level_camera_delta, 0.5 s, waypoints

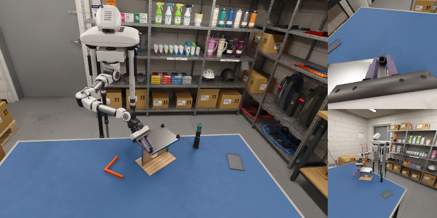R -31 729 806, 59 63 -50, -67 4 -74, 24. Base. Camera 1700, 3 50 87, 100 -7 0

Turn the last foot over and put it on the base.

R501502498500500500496
